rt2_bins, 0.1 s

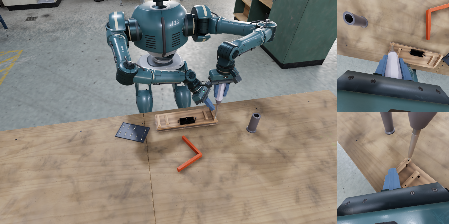R 382 207 54, 39 56 -74, 82 -57 0, 0. L 441 206 196, 1 0 -100, 0 -100 0, 29. Base. Camera 1138 -128 819, -70 10 -70, 16 99 -2

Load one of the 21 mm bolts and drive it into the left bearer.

0 128 128 128 128 128 128 255 128 128 128 128 128 128 254 128 128 128
